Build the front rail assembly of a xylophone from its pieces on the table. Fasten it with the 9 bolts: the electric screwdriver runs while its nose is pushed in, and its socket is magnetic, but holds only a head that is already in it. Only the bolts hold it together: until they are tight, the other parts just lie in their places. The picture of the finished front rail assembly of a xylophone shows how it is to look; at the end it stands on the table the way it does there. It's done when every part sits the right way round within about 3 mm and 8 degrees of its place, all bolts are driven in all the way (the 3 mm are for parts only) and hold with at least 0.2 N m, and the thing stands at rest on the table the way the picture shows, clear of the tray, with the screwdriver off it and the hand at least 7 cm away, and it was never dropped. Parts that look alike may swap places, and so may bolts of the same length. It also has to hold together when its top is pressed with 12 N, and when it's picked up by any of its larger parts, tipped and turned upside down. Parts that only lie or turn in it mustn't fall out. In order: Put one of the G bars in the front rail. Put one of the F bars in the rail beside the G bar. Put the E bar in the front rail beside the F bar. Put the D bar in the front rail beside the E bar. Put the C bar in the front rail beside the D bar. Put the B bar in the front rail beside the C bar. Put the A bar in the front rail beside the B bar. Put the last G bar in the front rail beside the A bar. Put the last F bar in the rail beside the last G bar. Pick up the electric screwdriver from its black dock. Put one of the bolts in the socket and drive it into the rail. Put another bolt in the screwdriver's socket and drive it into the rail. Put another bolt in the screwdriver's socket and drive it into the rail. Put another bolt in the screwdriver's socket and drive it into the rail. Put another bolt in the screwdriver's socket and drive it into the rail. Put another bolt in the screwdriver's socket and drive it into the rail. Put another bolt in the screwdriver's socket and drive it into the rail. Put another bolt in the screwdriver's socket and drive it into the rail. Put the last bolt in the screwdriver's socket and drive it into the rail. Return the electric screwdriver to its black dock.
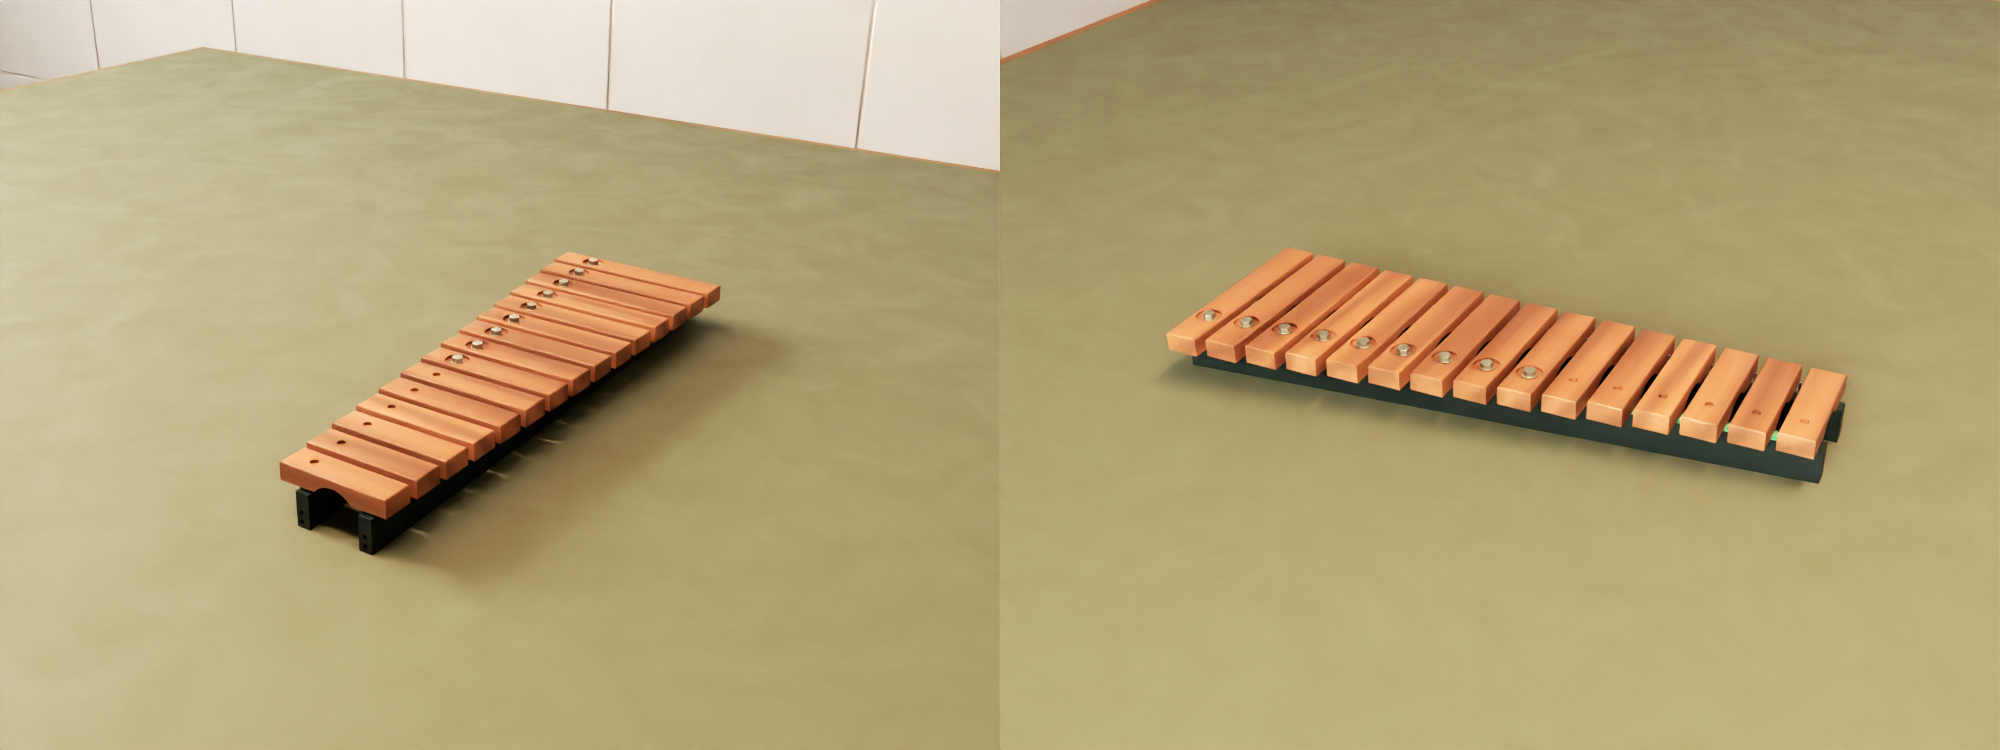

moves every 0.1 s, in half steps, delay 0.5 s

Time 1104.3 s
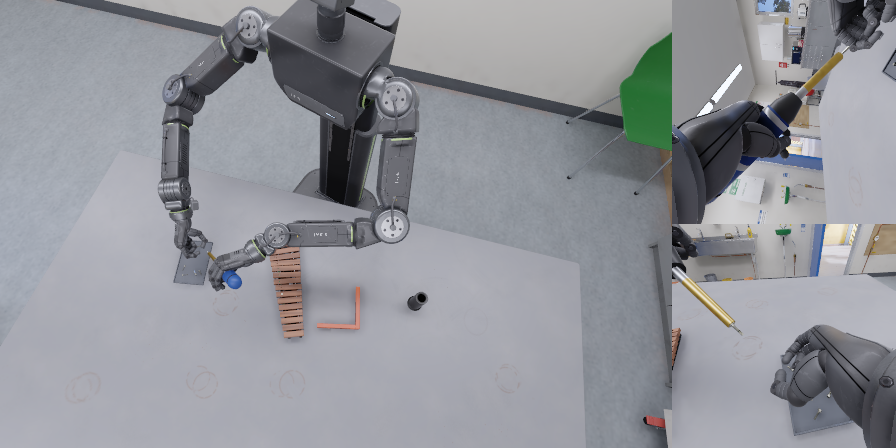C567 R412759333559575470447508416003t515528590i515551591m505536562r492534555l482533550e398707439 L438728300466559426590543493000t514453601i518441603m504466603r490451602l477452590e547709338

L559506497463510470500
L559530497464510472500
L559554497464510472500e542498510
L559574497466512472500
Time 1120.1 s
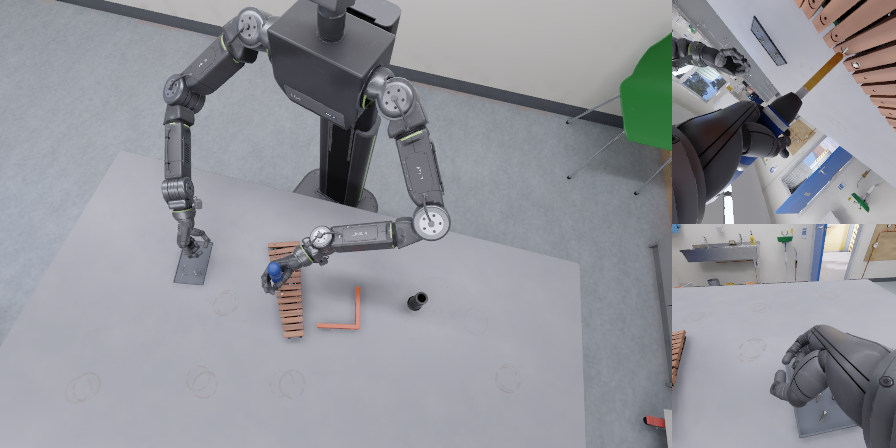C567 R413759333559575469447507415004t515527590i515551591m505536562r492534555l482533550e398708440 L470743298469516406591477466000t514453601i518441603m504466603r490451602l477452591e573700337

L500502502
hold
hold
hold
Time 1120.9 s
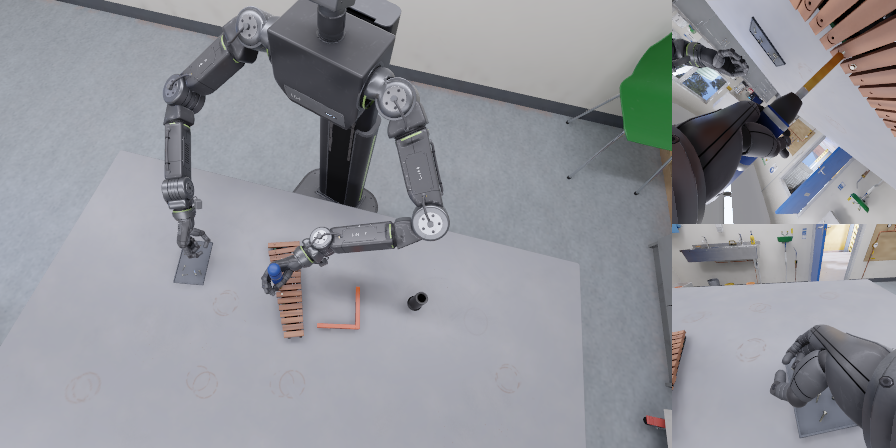C567 R413759333559575469447507415004t515527590i515551591m505536562r492534555l482533550e398708440 L470744298469516406591477466000t514453601i518441603m504466603r490451602l477452591e572700337

hold
hold
hold
hold
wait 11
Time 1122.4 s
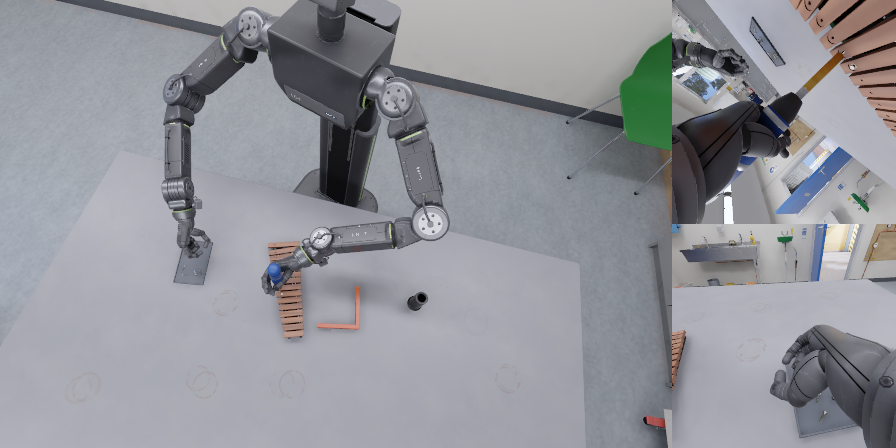C567 R413759333559575469447507415004t515527590i515551591m505536562r492534555l482533550e398708440 L470744298469516406591477466000t514453601i518441603m504466603r490451602l477452591e572700337

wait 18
L500500502
L500502502
L500504502
hold
L502504501
hold
hold
hold
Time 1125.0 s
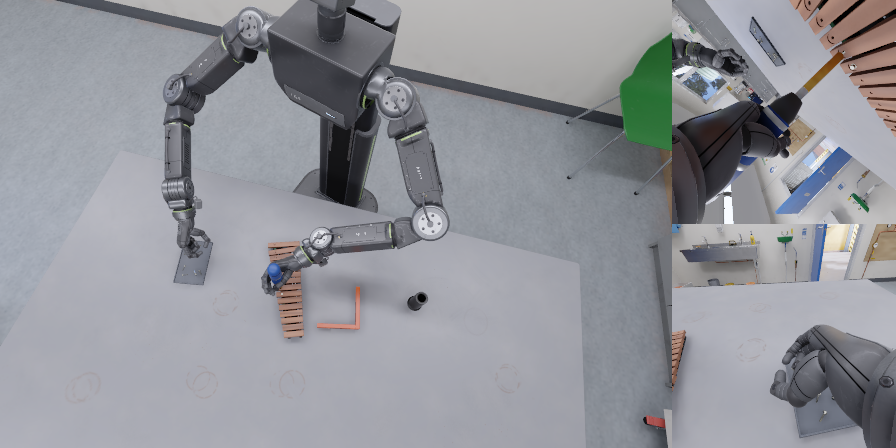C567 R413759333559575469447506415004t515527590i515551591m505536562r492534555l482533550e398708440 L470744298469516406591477466000t514453601i518441603m504466603r490451602l477452591e572701337

L500502502
hold
Lt500488494
hold
hold
L502504501
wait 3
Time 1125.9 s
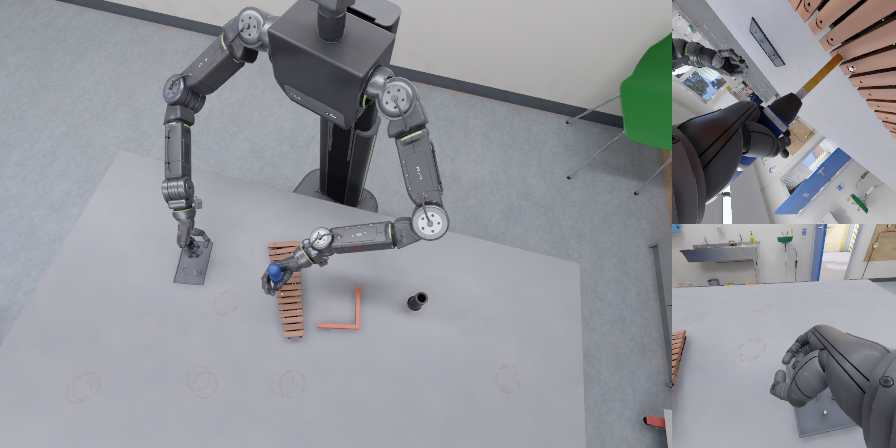C567 R414759333559575469447506415004t515527590i515551591m505536562r492534555l482533550e398708440 L470745298469516406591477466000t514453601i518441603m504466603r490451602l477452591e572701337

L500504502
hold
hold
hold
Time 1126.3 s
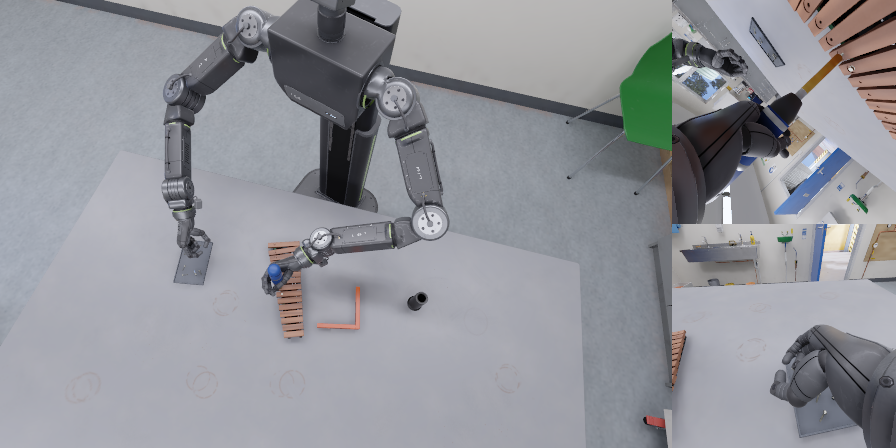C567 R414759333559575469447506415004t515527590i515551591m505536562r492534555l482533550e398708440 L470745298469517406591477466000t514453601i518441603m504466603r490451602l477452591e572701337

hold
hold
hold
L501504504
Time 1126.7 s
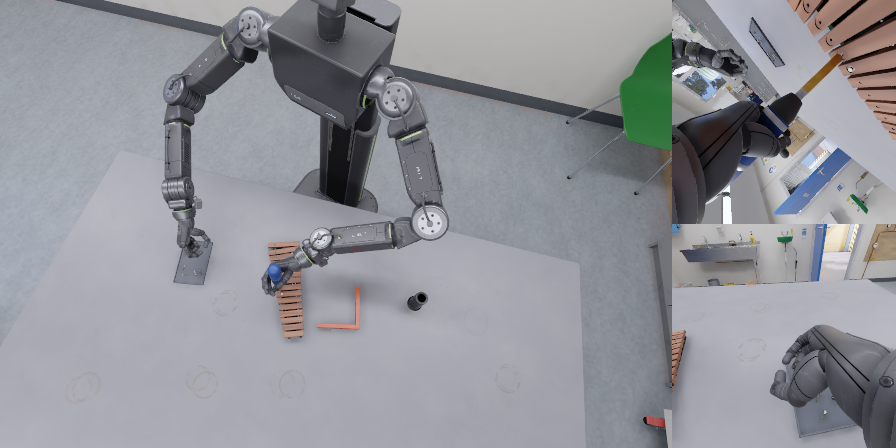C567 R413759333559575469447506415004t515527590i515551591m505536562r492534555l482533550e398708440 L470745298469517406591477466000t514453601i518441603m504466603r490451602l477452591e572701337

hold
hold
hold
hold
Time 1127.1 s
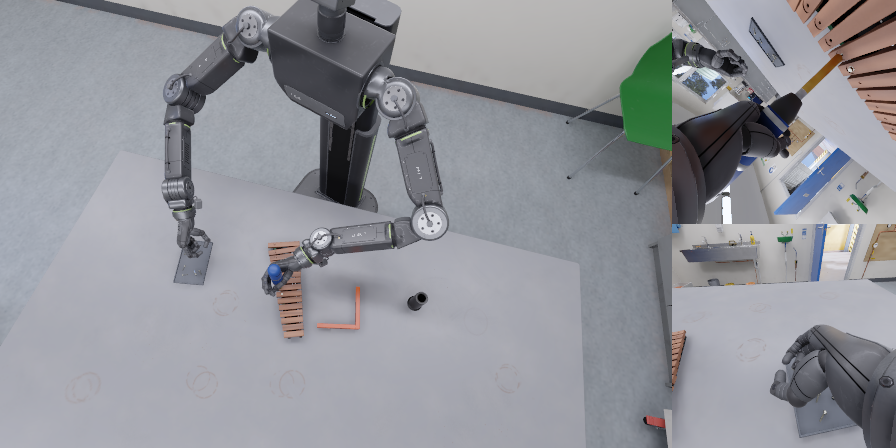C567 R414759333559575469447506415004t515527590i515551591m505536562r492534555l482533550e398708440 L470745298469517406591477466000t514453601i518441603m504466603r490451602l477452591e572701337

L502504501
hold
hold
L500504502
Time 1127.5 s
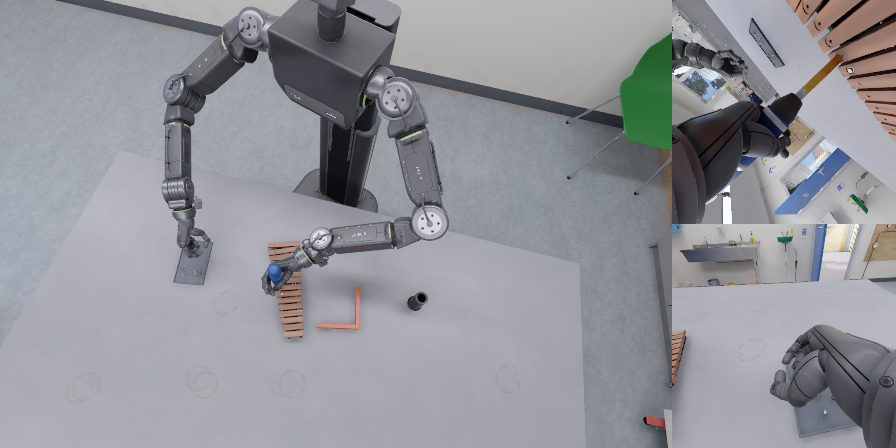C567 R414759333559575469447506415004t515527590i515551591m505536562r492534555l482533550e398708440 L470745298469516406591477466000t514453601i518441603m504466603r490451602l477452591e572701338

hold
L500504502
hold
L502504501
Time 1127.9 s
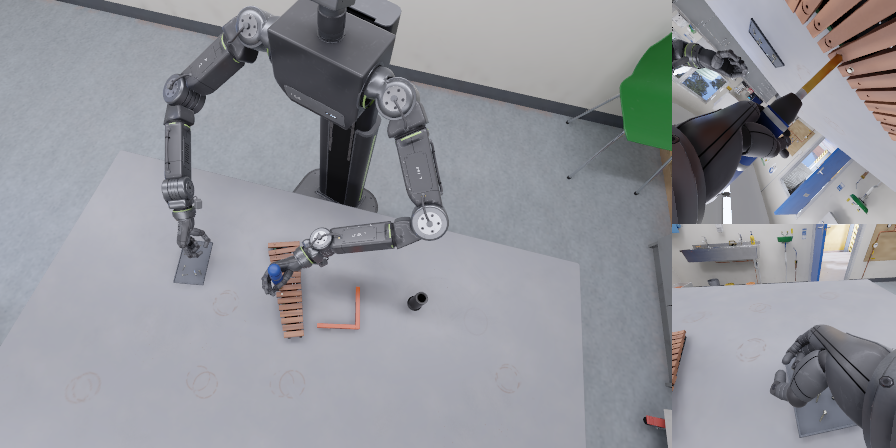C567 R413759333559575469447506415004t515527590i515551591m505536562r492534555l482533550e398708440 L470746298469516406591477466000t514453601i518441603m504466603r490451602l477452591e572701338

L503504503
hold
hold
L500504502
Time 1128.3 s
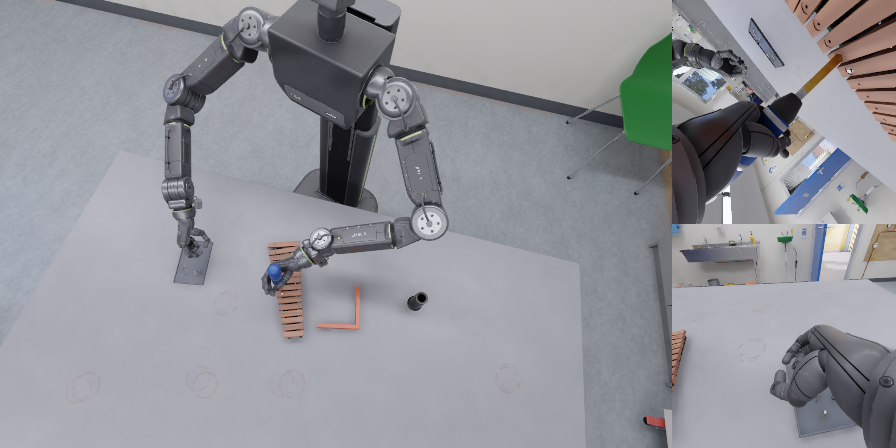C567 R413759333559575469447506415004t515527590i515551591m505536562r492534555l482533550e398708440 L470746298469516406591477466000t514453601i518441603m504466603r490451602l477452591e572701338

hold
L500506502
hold
hold
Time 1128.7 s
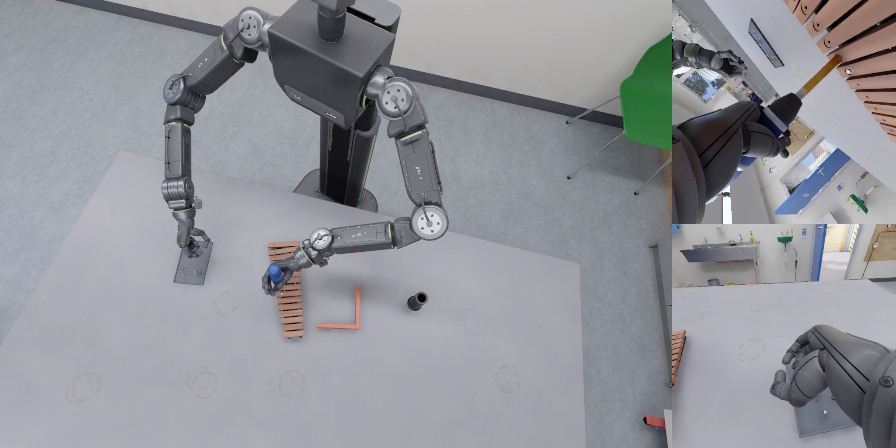C567 R413759333559575469447506415004t515527590i515551591m505536562r492534555l482533550e398708440 L470746298469516406591477466000t514453601i518441603m504466603r490451602l477452591e572701338

L500506502i499503500m501507496
hold
hold
hold
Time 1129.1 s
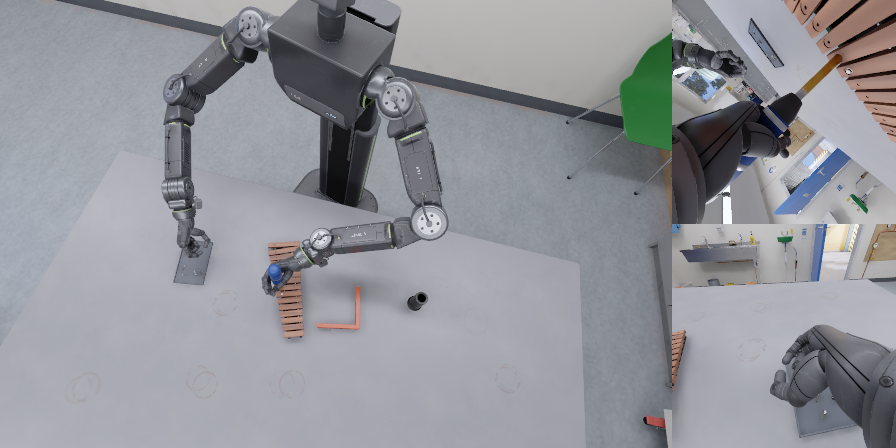C567 R413759333559575469447506415004t515527590i515551591m505536562r492534555l482533550e398708440 L470746298469516406591477466000t514453601i518441603m504466603r490451602l477452591e572702338

hold
hold
L500502502
L503498503
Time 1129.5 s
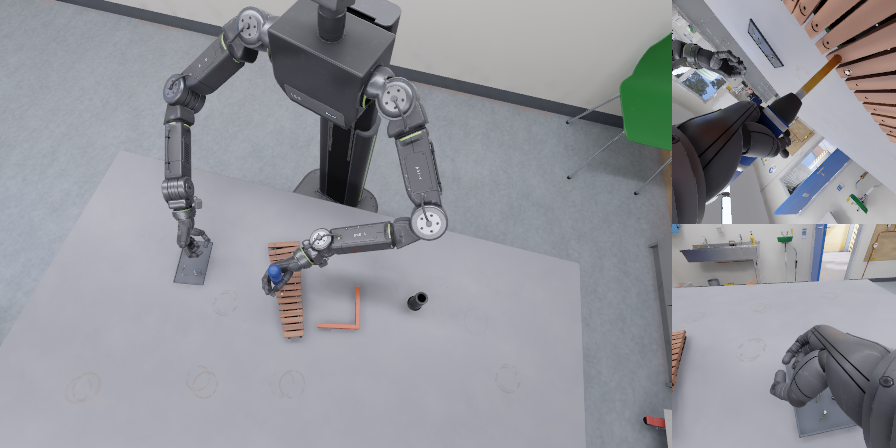C567 R413759333559575469447506415004t515527590i515551591m505536562r492534555l482533550e398708440 L470747298469516406591477466000t514453601i518441604m504466603r490451602l477452591e572702338

L503494503
L503494503
Ll499500500e497496497
hold
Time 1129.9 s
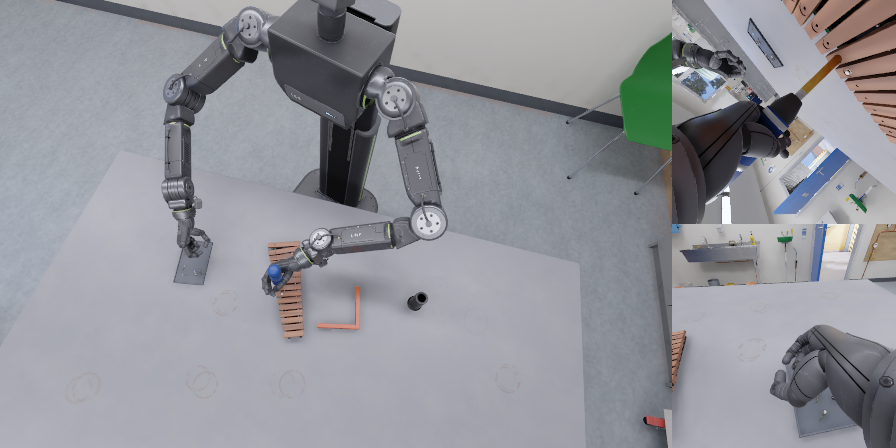C567 R413759333559575469447506415004t515527590i515551591m505536562r492534555l482533550e398708440 L470747298470517406591477466000t514453601i517441604m504466603r490451602l477452591e571702338

hold
Ll500499500
L500498502i501503500
hold
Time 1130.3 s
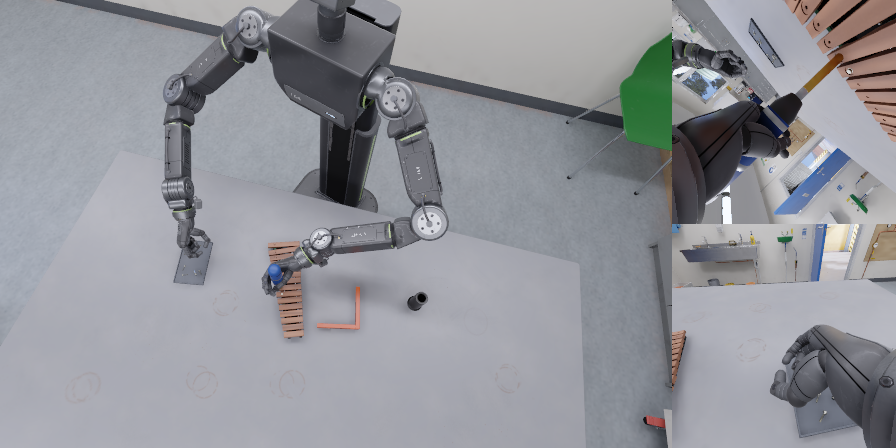C567 R413759333559575469447506415004t515527590i515551591m505536562r492534555l482533550e398708440 L470746298469517406591477466000t514453601i517441604m504466602r490451602l477452591e572701338

Ll501500500
Ll501501500
hold
hold
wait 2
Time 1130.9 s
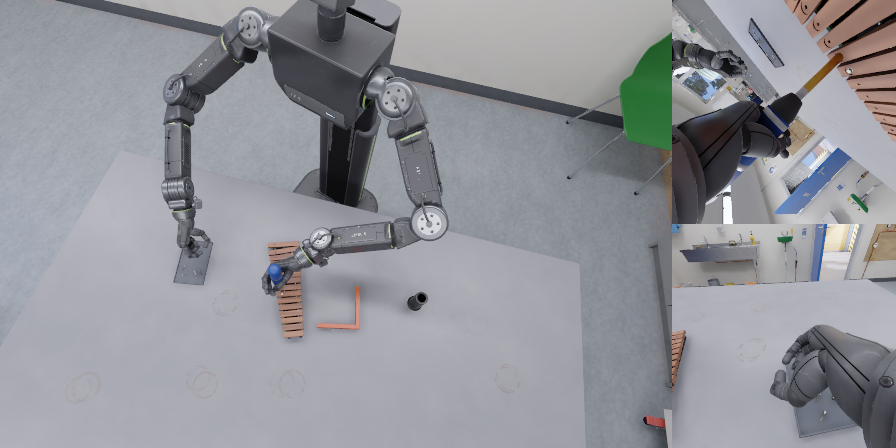C567 R413759333559575469447506415004t515527590i515551591m505536562r492534555l482533550e398708440 L470746298469516406591477466000t514453601i518441604m504466602r490451602l476451591e572701337

Lm501506497
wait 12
L503498497505500503500l501500500
L507500488514500505500
L511502477523500509500
L515506469532500512500
L516510465536500513500
L515514463541500514500
L515518463541500514500
L515520463541500514500
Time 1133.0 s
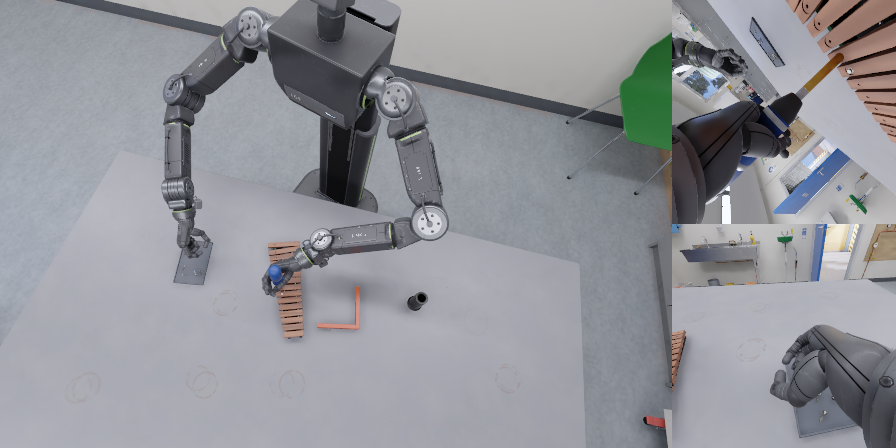C567 R413759333559575469447507415004t515527590i515551591m505536562r492534555l482533550e398708440 L470746298469518407592479466000t514453601i518441604m504466603r490451602l477452591e572701338

L514516467536500513500
L512510474530500511500l499500500
L510500483520500507500
L507488488
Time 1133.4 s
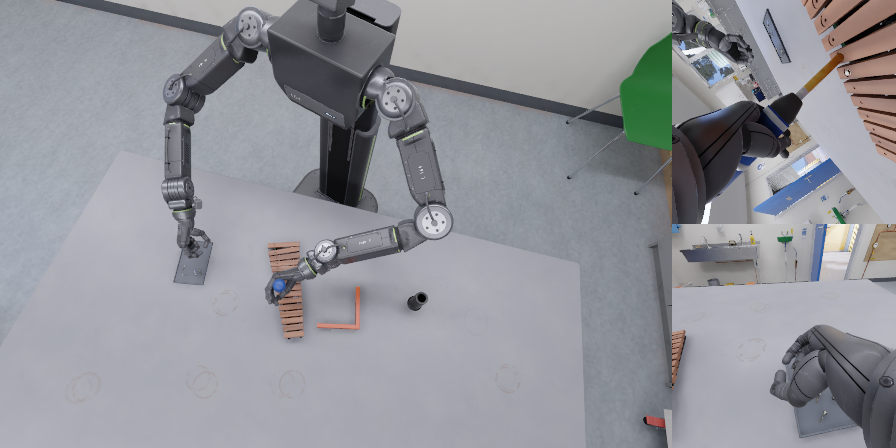C567 R413759333559575469447506415004t515527590i515551591m505536562r492534555l482533550e398708440 L472748292467534412593493463000t514453601i518441604m504466603r490451602l478452591e574700338

L504486493
hold
hold
Ll501500500
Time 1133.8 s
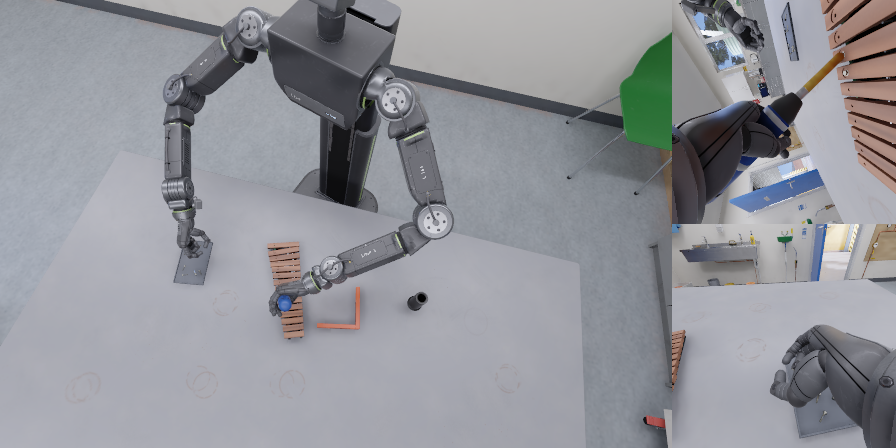C567 R413759333559575469447507415004t515527590i515551591m505536562r492534555l482533550e398708440 L474752286464549421593509463000t514453601i518441604m504466603r490451602l478452591e574702339

hold
hold
hold
hold
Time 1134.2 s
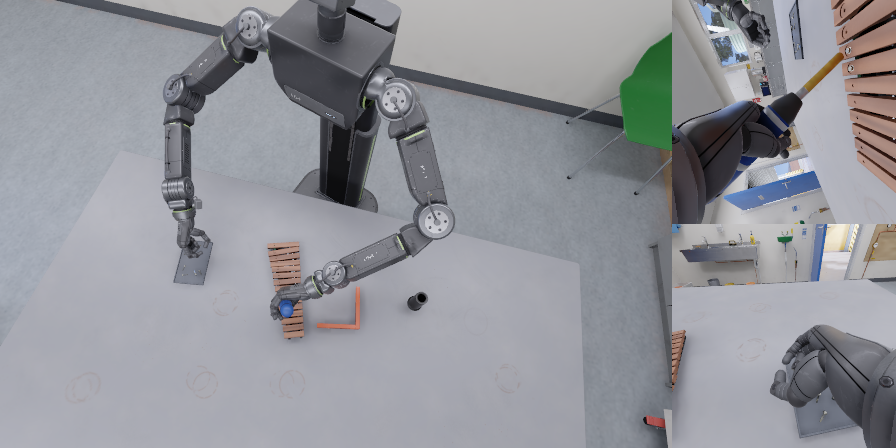C567 R414759333559575469447507415004t515527590i515551591m505536562r492534555l482533550e398708440 L475751284463552423592512464000t514453601i518441604m504466603r490451602l477452591e574700338

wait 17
Ll500501500
hold
hold
hold
Ll500499500
hold
hold
Lt499487494l500501500
hold
hold
Lt499485493
Ll500499500
hold
Lt500485492m501506497
hold
Ll500501499
hold
Lt499488494l501501500
Lm501507496l501501500
hold
hold
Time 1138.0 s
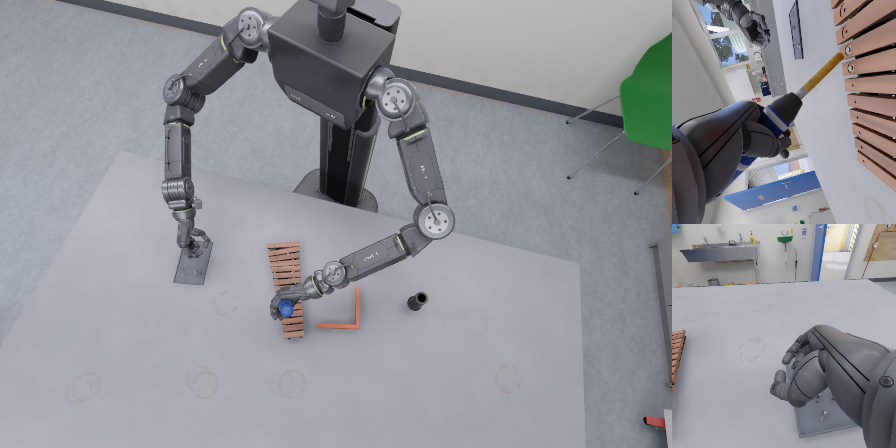C567 R413759333559575469447507415004t515527590i515551591m505536562r492534555l482533550e398708440 L475751284463552423592512464000t514453601i518441604m504466603r490451602l477451591e574700338

hold
Lm501506496
hold
hold
Lm501505497
Lm501505498
hold
hold
Lm501506496
hold
hold
Lm501505497
Lm501505498l499500500
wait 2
Ll500499500
Lm501506496
hold
Ll501501500
Lm501505498
hold
Li499504499
Lm501506496
hold
